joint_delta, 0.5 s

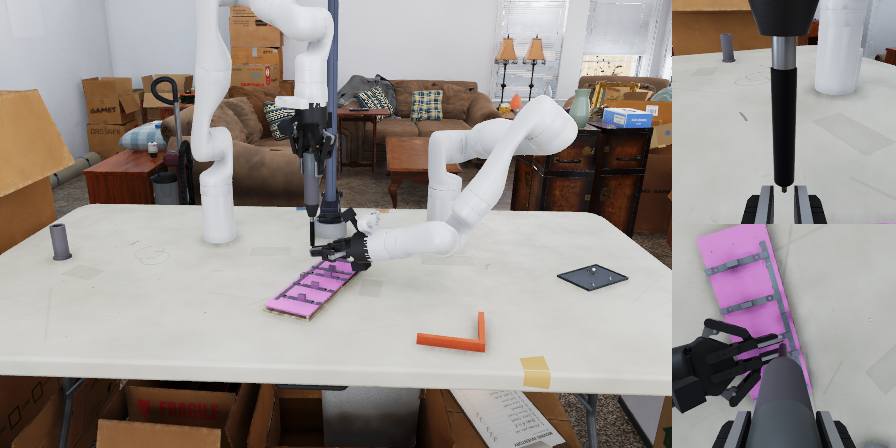R joints 40 16 -10 91 2 74 -89, 336 -24 293, -1 0 -100, -62 -78 1, 38. L joints -19 74 -41 108 -43 45 150, 347 -3 83, -41 -87 -27, -91 42 0, 12. Camera 1581 91 585, -94 -4 -33, -5 100 0

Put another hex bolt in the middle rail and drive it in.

R501500500504500495498490 L490454518513513492478488
